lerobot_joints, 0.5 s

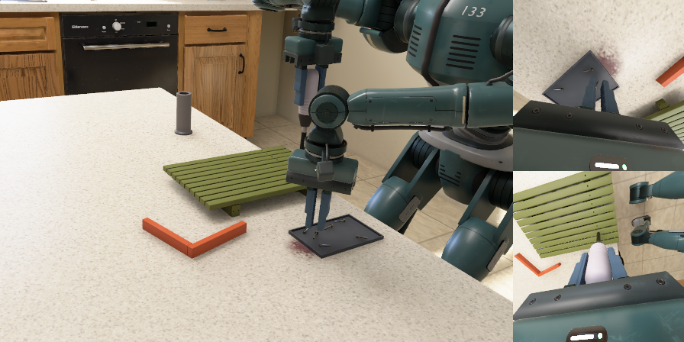R joints 98 26 -86 102 -82 95 -14, 425 -60 202, 1 0 -100, -100 0 -1, 33. L joints 83 27 -95 76 -94 81 -92, 539 136 43, -1 0 -100, 61 -79 0, 10. Torso joints 323. Base. Camera 1110 766 490, -52 -76 -39, -84 54 7
{"right_j1.pos": 97.6, "right_j2.pos": 26.0, "right_j3.pos": -86.1, "right_j4.pos": 101.9, "right_j5.pos": -82.1, "right_j6.pos": 95.3, "right_j7.pos": -13.6, "right_grip.pos": 30, "left_j1.pos": 83.0, "left_j2.pos": 26.5, "left_j3.pos": -95.0, "left_j4.pos": 75.8, "left_j5.pos": -93.8, "left_j6.pos": 80.6, "left_j7.pos": -92.3, "left_grip.pos": 9, "t1.pos": 322.6, "forward.pos": 0.0, "left.pos": 0.0, "turn_left.pos": 0.0}

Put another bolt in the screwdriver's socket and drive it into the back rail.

{"right_j1.pos": 97.1, "right_j2.pos": 26.0, "right_j3.pos": -86.4, "right_j4.pos": 102.1, "right_j5.pos": -82.6, "right_j6.pos": 94.9, "right_j7.pos": -13.5, "right_grip.pos": 0, "left_j1.pos": 83.0, "left_j2.pos": 26.6, "left_j3.pos": -95.1, "left_j4.pos": 75.8, "left_j5.pos": -93.8, "left_j6.pos": 80.6, "left_j7.pos": -92.3, "left_grip.pos": 9, "t1.pos": 322.7, "forward.pos": 0.0, "left.pos": 0.0, "turn_left.pos": 0.0}
